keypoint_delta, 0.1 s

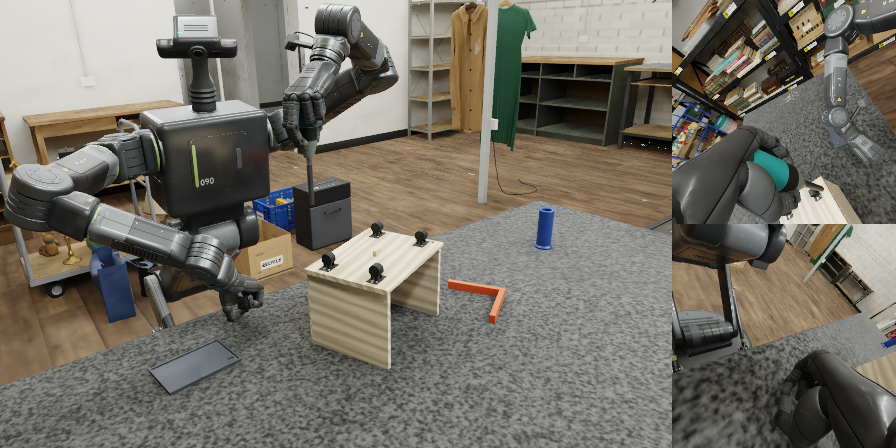R -236 590 993, 0 100 0, 42 0 91, 0, tips 17 40 106, 19 53 107, 7 44 66, -10 41 60, -21 41 54. L -64 190 954, 2 100 -1, 58 -1 82, 28, tips 15 -20 124, 24 -63 125, 6 -63 125, -11 -43 56, -22 -42 51. Base. Camera 600, -2 35 94, 100 4 0

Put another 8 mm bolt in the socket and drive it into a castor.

R500500500501499500501499500t500501499i500497499m500500500r500500500l500500500 L499499500492500487509500511t501475493i498511497m500510496r500500500l500500500 B500500500
